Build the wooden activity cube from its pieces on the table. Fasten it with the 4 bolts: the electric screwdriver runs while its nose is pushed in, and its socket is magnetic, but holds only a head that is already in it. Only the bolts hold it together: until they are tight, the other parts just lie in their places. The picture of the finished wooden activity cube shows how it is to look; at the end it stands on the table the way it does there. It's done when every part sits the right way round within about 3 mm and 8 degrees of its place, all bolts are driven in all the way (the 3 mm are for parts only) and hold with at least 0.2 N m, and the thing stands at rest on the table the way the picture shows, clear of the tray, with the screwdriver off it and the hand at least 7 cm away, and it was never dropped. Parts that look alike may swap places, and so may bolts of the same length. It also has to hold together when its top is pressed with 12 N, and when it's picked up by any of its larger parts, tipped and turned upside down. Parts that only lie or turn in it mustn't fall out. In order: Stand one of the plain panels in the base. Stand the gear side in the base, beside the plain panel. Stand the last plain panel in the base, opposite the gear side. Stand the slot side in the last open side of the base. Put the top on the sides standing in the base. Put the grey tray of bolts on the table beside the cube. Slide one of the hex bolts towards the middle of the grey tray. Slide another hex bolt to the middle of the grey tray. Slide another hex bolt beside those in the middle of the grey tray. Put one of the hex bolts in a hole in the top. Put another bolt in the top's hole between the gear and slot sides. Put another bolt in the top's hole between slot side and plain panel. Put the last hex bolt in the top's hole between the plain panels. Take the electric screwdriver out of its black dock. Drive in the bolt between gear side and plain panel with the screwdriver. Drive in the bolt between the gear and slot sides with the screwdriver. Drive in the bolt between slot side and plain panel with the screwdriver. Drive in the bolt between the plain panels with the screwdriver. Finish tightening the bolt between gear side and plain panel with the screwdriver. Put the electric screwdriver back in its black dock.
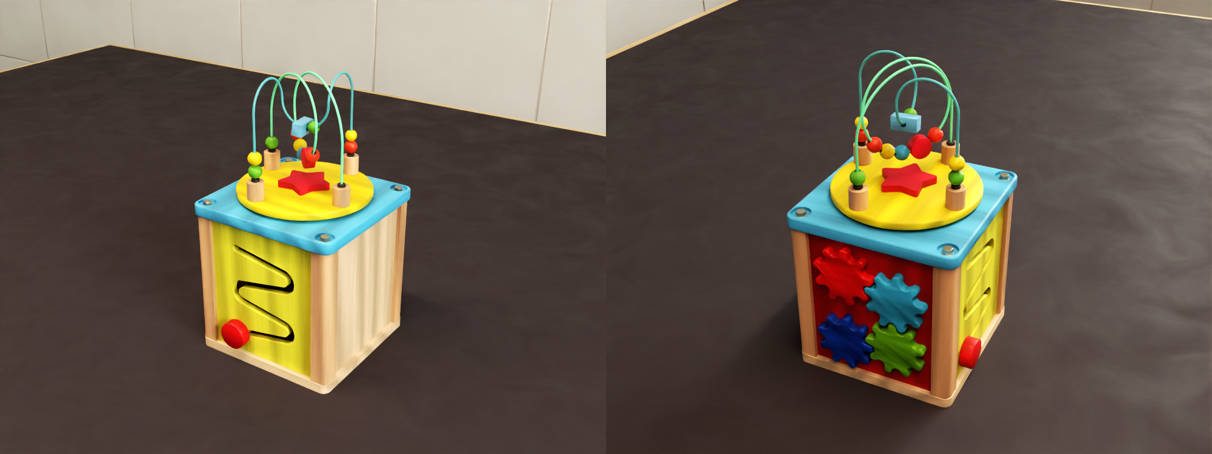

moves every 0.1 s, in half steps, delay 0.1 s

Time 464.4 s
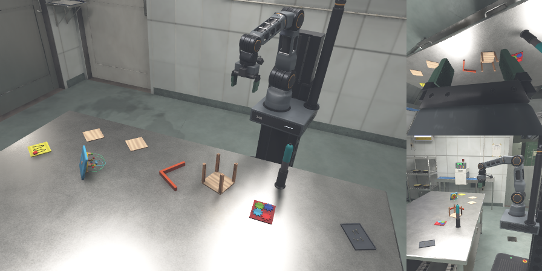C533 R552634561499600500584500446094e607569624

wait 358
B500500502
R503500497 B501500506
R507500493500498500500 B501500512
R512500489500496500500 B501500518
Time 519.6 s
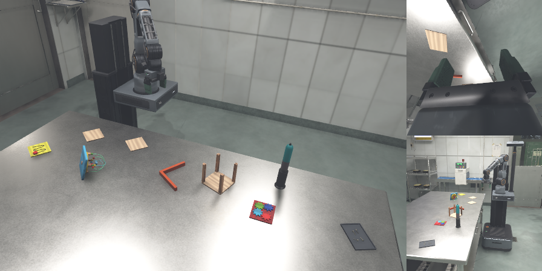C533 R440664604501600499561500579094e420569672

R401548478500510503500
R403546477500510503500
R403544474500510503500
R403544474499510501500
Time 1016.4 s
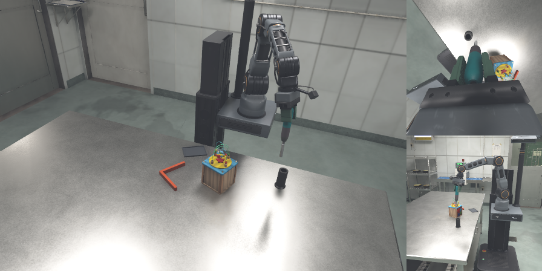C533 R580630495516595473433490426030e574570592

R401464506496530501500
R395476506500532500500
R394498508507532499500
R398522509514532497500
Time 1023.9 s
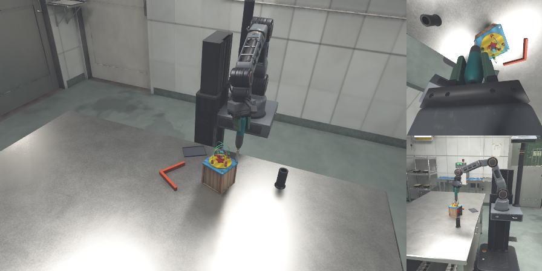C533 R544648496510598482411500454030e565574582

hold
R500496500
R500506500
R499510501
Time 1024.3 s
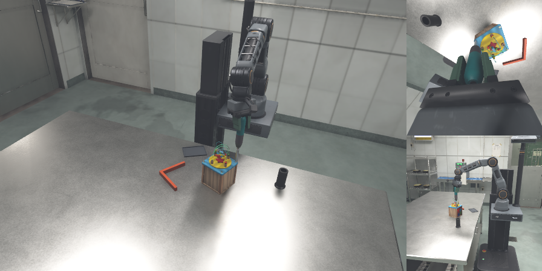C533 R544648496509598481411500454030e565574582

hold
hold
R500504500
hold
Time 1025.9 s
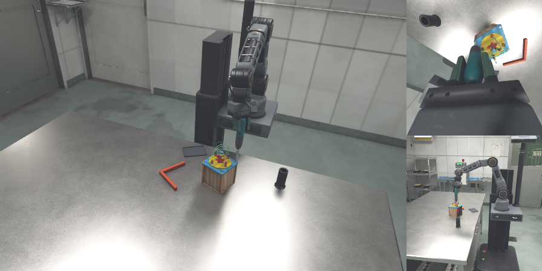C533 R544649496509598481411499454030e565573582

hold
hold
hold
hold
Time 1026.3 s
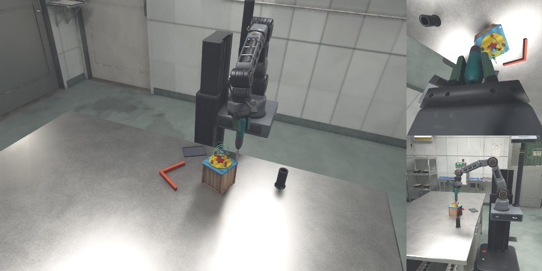C533 R544649496509598481411499454030e565573582

hold
hold
hold
hold
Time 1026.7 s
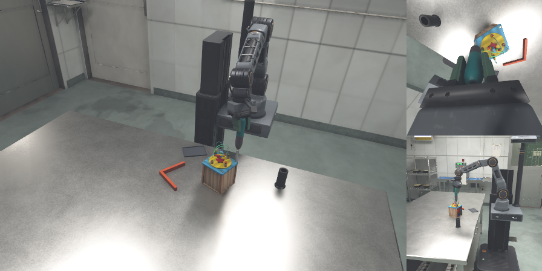C533 R544649496509598481411499454030e565573582

hold
hold
hold
hold
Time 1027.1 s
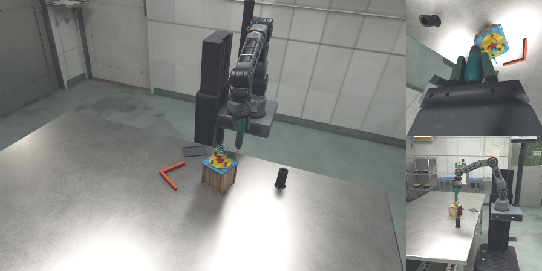C533 R544649496509598481411499454030e565573582

hold
hold
hold
hold
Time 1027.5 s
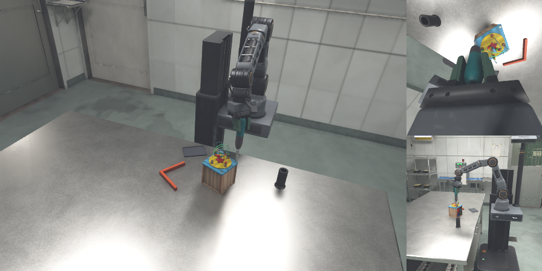C533 R544649496509598481411499454030e565573582

hold
hold
hold
R499506499
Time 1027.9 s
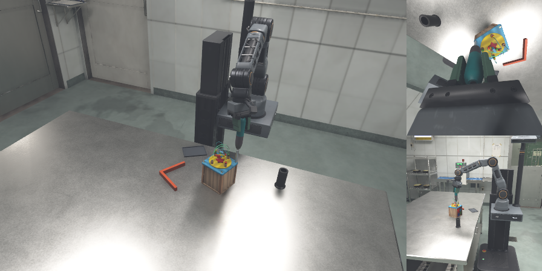C533 R544649496509598481411499454030e565573582

hold
R499508499
hold
hold
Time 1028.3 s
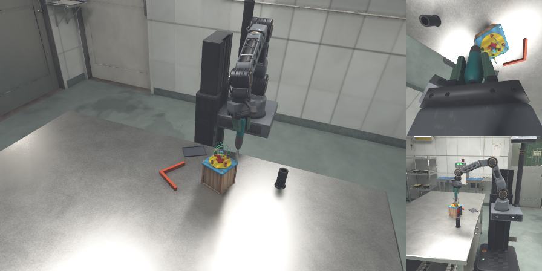C533 R544649496509598481411500454030e565574581

hold
hold
hold
hold
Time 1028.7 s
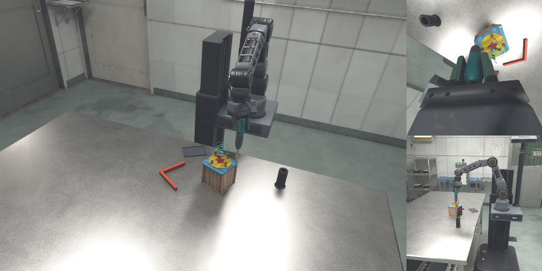C533 R544649496510598481411500454030e565574581

hold
hold
hold
hold
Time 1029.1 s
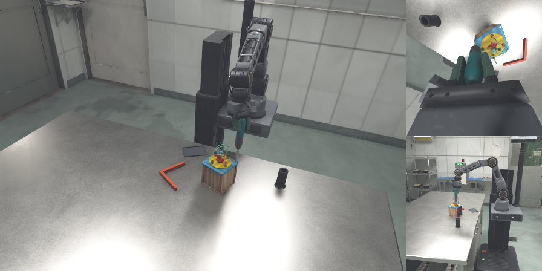C533 R544649496509598481411500454030e565574581

hold
hold
hold
hold
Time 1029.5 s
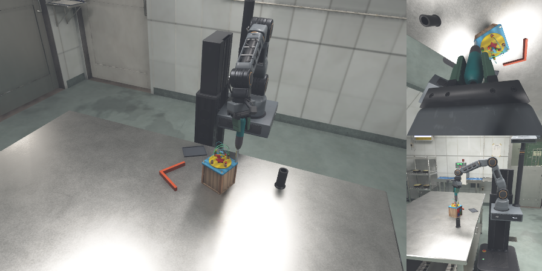C533 R544649496510598481411500454030e565574581

hold
R503508497
R504508499
hold
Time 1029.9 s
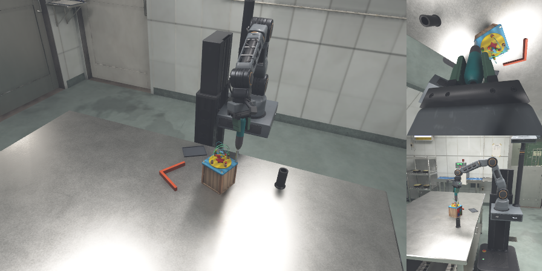C533 R544649496509598481411500454030e565574581

hold
hold
hold
hold
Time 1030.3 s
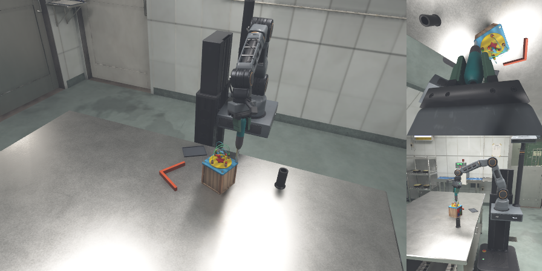C533 R544649496509598482411500454030e565574581

hold
hold
hold
hold
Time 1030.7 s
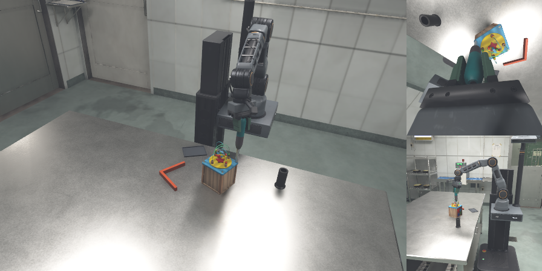C533 R544649496509598482411500454030e565574581

hold
hold
hold
hold
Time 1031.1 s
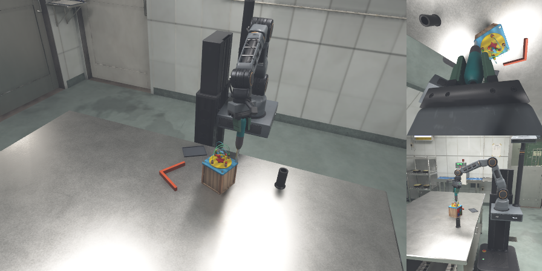C533 R544649496509598482411500454030e565574581

hold
hold
hold
hold
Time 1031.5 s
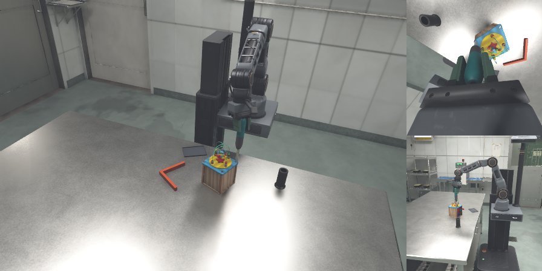C533 R544649496509598482411500454030e565574581

hold
R501504499
R501500499
R507500504494500503500
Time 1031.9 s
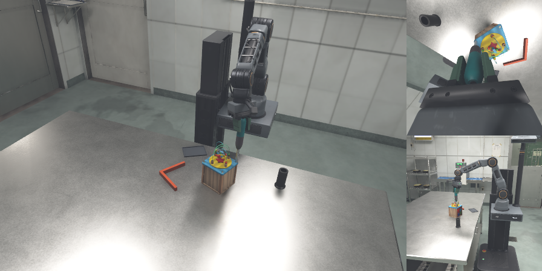C533 R544649496509598482411499454030e565574581

R514502514489500508500
R522502523481500515500
R528502529476500518500
R529506530474500519500
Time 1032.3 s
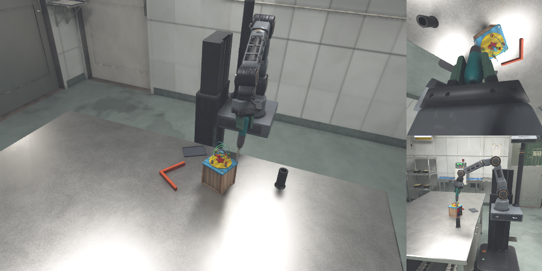C533 R549649501499595470412485455030e570570591

R528508532476500521500
R528508529478498518500
R524508525480498517500
R515504516487500510500
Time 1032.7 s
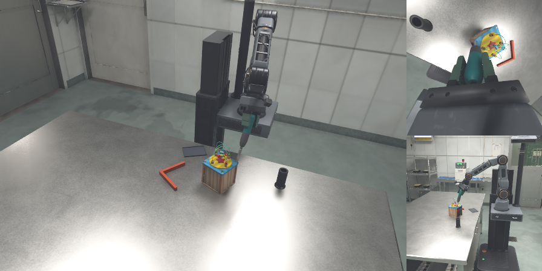C533 R555651507485587454416464459030e574569604

R507494507494500503500
R497478497501500499500
R490462493506500494500
R485464495510500490500
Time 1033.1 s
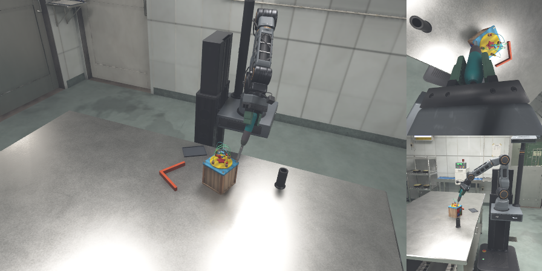C533 R554647507487588455415466459030e574568605

R477474502516500488500
R469482511520500483500
R463482516523500481500
R456482518523500478500
